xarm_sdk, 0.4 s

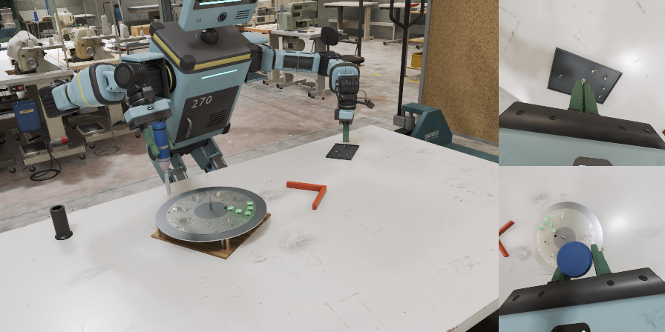R 509 -473 242, 50 0 -87, 0 -100 0, 34. L 529 306 53, 1 -4 -100, 51 -86 3, 2. Base. Camera 1489 -1026 645, -69 60 -39, 67 74 -6
right.set_servo_cartesian([508.7, -473.5, 241.7, -179.8, -30.0, -0.3])
right.set_gripper_position(263)
left.set_servo_cartesian([528.8, 305.7, 52.9, 178.0, 0.7, 30.9])
left.set_gripper_position(13)
base.move(0.0, 0.0, 0.0)

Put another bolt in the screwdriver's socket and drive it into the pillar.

right.set_servo_cartesian([509.5, -390.6, 273.1, -179.9, -30.0, -0.3])
right.set_gripper_position(0)
left.set_servo_cartesian([513.6, 271.9, 70.7, 171.6, -1.0, -4.0])
left.set_gripper_position(0)
base.move(-0.1, 0.0, 0.0)
